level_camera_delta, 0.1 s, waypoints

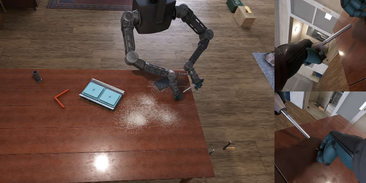R 460 1422 1019, 13 99 6, 42 0 -91, 3, tips 17 34 106, 18 60 108, 7 43 74, -10 40 66. L 652 1362 1068, 55 73 -41, -3 50 86, 0, tips 36 -60 104, 19 -34 73, 6 -33 72, -9 -30 66. Base. Camera 1419, 6 80 59, 100 -8 0

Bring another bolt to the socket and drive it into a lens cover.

R495499498494500514498t500502500i500498500m500500500r500500499 L488513494500500500500t499498500i501490485m500491484r500489486
